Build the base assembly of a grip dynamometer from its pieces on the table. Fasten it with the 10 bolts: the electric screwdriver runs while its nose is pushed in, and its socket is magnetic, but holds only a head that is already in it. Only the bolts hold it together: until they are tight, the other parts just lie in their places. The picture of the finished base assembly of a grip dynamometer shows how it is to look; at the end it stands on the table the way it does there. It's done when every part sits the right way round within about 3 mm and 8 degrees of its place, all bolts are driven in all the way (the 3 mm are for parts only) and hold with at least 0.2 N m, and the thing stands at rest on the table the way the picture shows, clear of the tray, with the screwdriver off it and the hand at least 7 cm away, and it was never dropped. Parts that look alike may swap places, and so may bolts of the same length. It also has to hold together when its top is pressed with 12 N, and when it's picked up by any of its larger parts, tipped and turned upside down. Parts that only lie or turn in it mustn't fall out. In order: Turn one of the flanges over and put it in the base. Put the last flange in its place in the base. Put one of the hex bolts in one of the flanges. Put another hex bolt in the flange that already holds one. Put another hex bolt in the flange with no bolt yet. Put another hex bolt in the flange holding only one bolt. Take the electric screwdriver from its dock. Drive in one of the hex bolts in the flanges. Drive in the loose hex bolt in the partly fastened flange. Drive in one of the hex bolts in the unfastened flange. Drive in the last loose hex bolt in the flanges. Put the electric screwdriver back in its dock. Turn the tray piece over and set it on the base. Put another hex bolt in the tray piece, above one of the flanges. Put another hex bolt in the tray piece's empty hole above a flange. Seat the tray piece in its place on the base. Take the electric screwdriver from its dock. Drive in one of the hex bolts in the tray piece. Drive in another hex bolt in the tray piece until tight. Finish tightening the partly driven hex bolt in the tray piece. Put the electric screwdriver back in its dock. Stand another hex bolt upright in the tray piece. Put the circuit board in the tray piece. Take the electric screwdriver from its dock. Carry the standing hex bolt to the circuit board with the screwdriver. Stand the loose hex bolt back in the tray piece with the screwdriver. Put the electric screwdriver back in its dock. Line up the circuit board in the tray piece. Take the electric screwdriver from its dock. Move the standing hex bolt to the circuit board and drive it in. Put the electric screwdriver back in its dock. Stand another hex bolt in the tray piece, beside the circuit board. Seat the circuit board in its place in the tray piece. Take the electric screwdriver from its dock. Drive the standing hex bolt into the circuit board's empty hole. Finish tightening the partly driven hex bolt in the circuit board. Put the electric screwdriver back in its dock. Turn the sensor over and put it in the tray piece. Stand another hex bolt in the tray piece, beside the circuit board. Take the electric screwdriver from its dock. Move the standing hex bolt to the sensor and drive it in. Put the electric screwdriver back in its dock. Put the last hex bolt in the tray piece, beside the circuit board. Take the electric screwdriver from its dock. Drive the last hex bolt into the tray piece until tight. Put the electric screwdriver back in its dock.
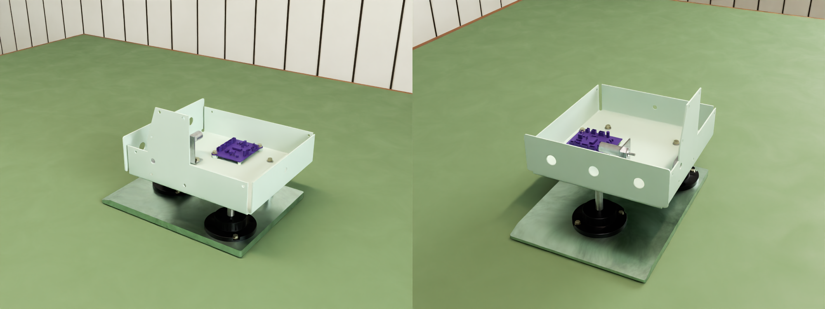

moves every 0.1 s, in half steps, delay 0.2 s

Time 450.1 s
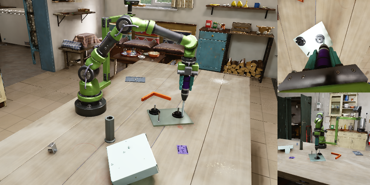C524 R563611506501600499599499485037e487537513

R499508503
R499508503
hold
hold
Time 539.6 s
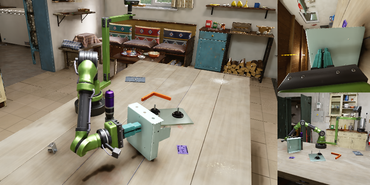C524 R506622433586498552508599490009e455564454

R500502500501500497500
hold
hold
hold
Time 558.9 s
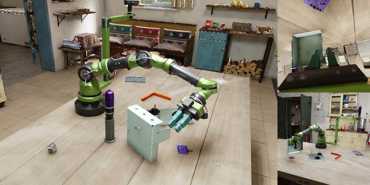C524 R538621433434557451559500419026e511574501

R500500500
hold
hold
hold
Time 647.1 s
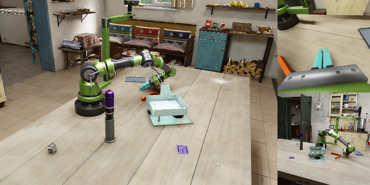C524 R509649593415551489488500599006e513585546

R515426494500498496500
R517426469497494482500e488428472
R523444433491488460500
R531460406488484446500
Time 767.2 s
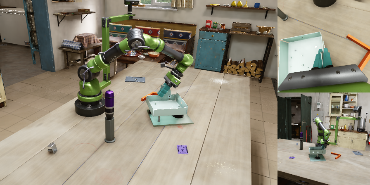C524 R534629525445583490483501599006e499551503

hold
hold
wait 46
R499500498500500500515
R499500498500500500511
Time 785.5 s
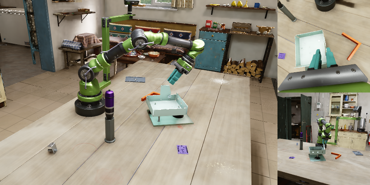C524 R547608525445583488482502598024e503553515

R468464411493486494500
R462462407493488494506
R458460409494490496500
R455460411496492495505
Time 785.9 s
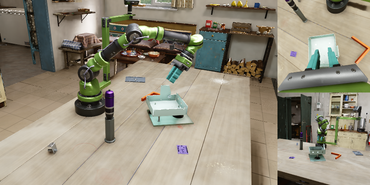C524 R540600505450584479472508596035e494544509

R450460415499494494500
R444462415501498493505e428458475
R436464419503498492500
R432466423502500490505
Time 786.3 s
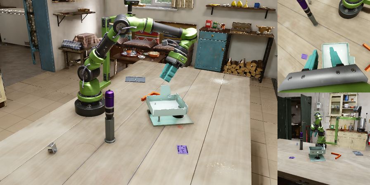C524 R531592489455586477470510595045e479534503

R429470426504500489500
R423474429508502488505
R419482435509502485500
R417488440509502481505
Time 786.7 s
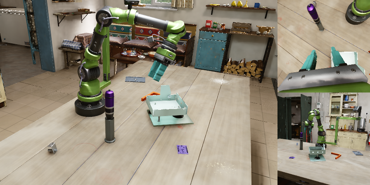C524 R515586473462590480470508595055e462526504

R413494446510504478500
R411496451510504478500
R410504458511504476500
R410514463512506473500
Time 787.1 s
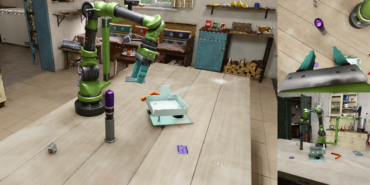C524 R494585460478597489474505596060e448522514

R416522471511506471500
R427526477510504474505
R450528485507502482500
R473526492504502489500
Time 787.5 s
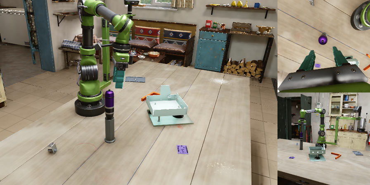C524 R479589455495600497478502598060e442521522

R488516498501502497497
R496506500
R500502500500500500500
hold
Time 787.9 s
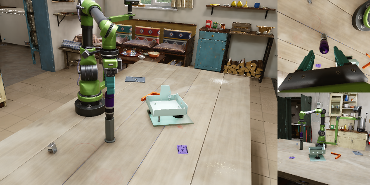C524 R475593454500600499479501598065e442521523

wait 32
R500500500500500500503
R498508501
R496524502500500500494
R497540503
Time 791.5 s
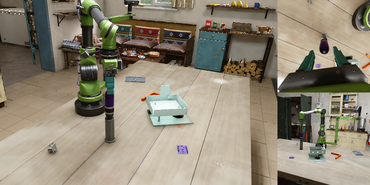C524 R475593454500600499479501598065e442521523

R497554503500500500486
R499560503
R500558500500500500483
R502548499
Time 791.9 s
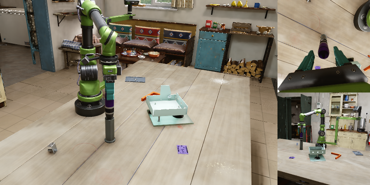C524 R475602455500600499479501598060e442521521

R499536498
R499522498
hold
hold
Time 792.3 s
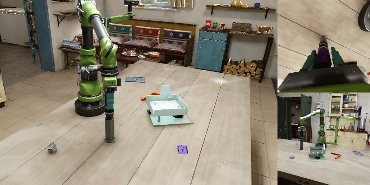C524 R475611454500600499479501598048e443521517

R500500500500500500460
R500500500500500500460
R500500500500500500460
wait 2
R500500500500500500462
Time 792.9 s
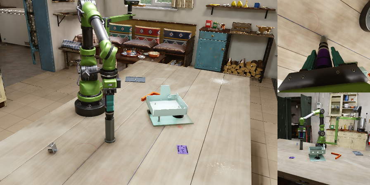C524 R475612454500600499479501598044e443521517

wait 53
R501496502
R501478502
R501456502
R500436500
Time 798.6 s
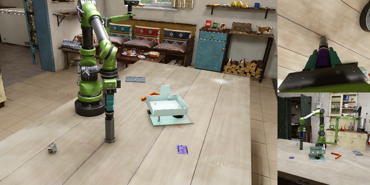C524 R475612454500600499479501598038e443521518

R502426499
R502424499
R500424500
R502424499500502500500
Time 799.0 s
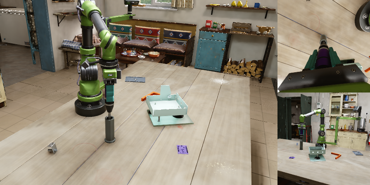C524 R475596455500600499479501598038e442521523

R512426497500506500500
R546444491500522500500
R580466487500536500500
R597488488500544500500
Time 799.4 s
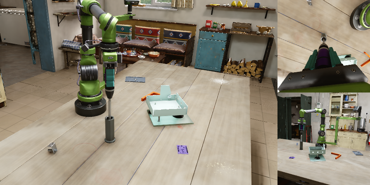C524 R477583454500600499483501599037e442521522

R603500492500546500500
R606506502500550500500
R603508512499552498500
R601508522499552498500
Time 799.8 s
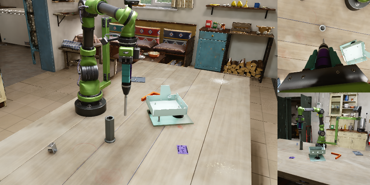C524 R497581452499600499515501599038e448522510

R598508530499554498500
R593508543500554500500
R587506554500554500500
R581506561499552498500
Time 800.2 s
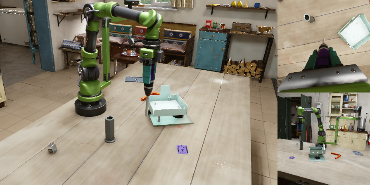C524 R519583457500600499552501585038e457525503

R578506564499554498500e534512494
R574506570501556497500
R568506575502558495500
R557506586502558490500
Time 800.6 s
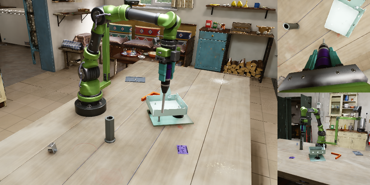C524 R538585472500600499584500555038e465528502

R543506595504558489500
R530506600506558489500
R519506599507556486500
R512508588507550486500
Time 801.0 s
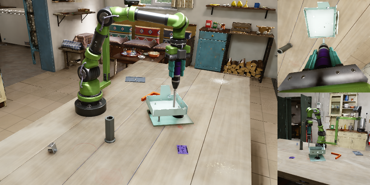C524 R547586489506600500598494521038e467527508

R511510571507542491500
R509518542505524496500
R507524517503508497500
R503516503
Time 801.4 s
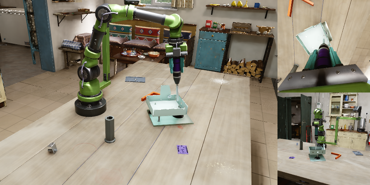C524 R550589506515599501598485487038e464525513

hold
hold
hold
hold
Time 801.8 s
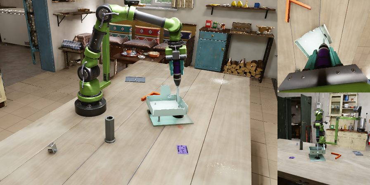C524 R551592507516599502598484486038e465525513

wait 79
R500500500
R502508499
R503516501
R503518501498502501500
R503514501
R503510501
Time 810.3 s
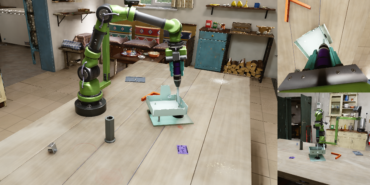C524 R551594507516599502598485486038e466526512

R501506502
R500504500
hold
R502500499
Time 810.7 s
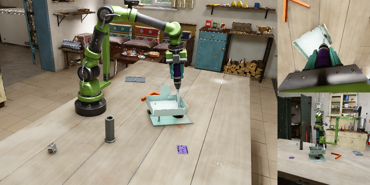C524 R551597508516599501598485485038e466526512

hold
R503500501
R503498501
R504498500
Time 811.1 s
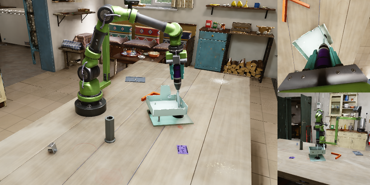C524 R552597508516599501598485485038e467526512

R504500500
R507498501501500502500
R510498502500500504500
R512498503499500507500
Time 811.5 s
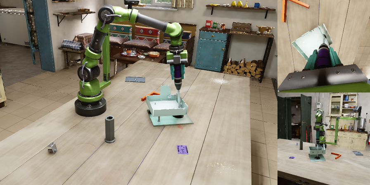C524 R553597508515599501598485485038e468526512

R514498503498500510500
R516500502498500512500
R513500501498500512500
R513502501498500512500
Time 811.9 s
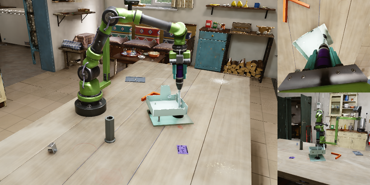C524 R555597508509600500599492485038e474530511

R513500501498498510500
R509500500
R503500501499500503500
hold
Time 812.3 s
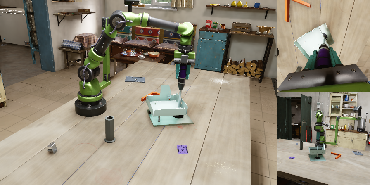C524 R558597508500600499599500486038e480533510

R500500500
hold
hold
hold
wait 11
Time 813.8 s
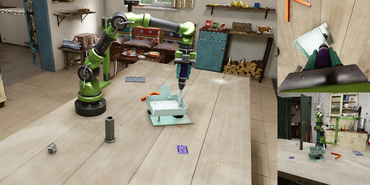C524 R558597509500600499599500485038e481533510

hold
hold
hold
hold
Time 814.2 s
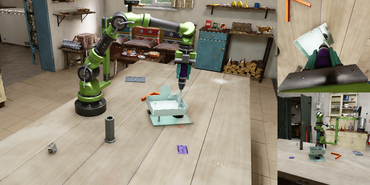C524 R558597509500600499599500485038e481533510

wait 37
R500502500
R500504500
R500506500
R500508500
R502506499
R502508499
hold
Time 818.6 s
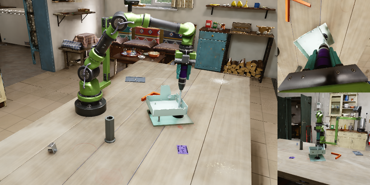C524 R558598509500600499599500485038e481533510

R502506499
R501504502
hold
R499506503
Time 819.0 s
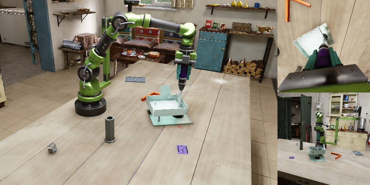C524 R559598509499600499599500485038e481534510

R496506502
R496506500
hold
R497506497
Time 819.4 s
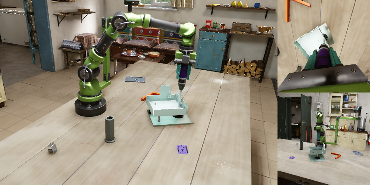C524 R558598509500600498599500485038e481533511

R498506496
R498506496
R500506496
R503506497
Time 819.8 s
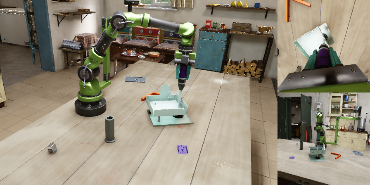C524 R558598509500600499599500485038e480533510

R503506497
R502506499
hold
R501506502
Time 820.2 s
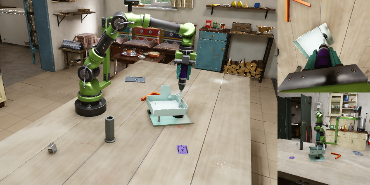C524 R558598508500600499599500485038e481533510

hold
R498502501
R498498501
hold
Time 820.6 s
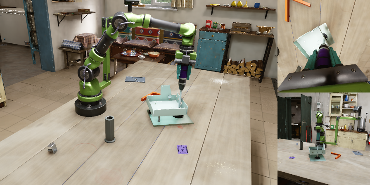C524 R558598509500600498599500485038e481533510

hold
hold
hold
hold
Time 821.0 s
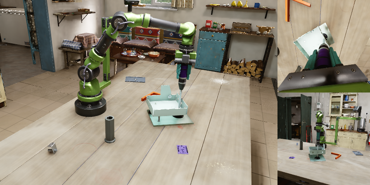C524 R558597509500600498599500485038e481533510

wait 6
R500506500
R500508500
R501508502
R500508504
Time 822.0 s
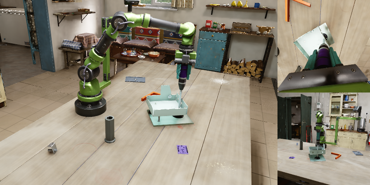C524 R558598509500600498599500485038e481533510

hold
R496506502
hold
R496506500
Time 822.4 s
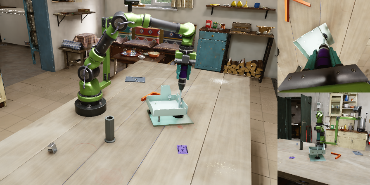C524 R558598509500600498599499485038e481533511

R497506499
R498506496
R500506496
R502506495
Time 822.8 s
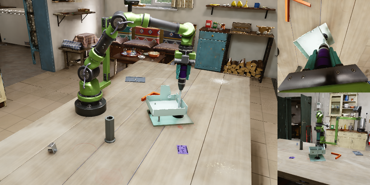C524 R558598508500600499599500486038e481533510

R505506496
R506506498
R506504499
R504504500
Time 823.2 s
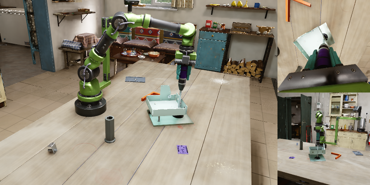C524 R558598508499600499599501485038e482534510

R503504503
R502504504
R502504504
R499504503
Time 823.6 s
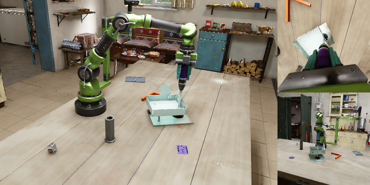C524 R559598509498600498599501485038e482534510

hold
R498502501
R500498500
R500496500
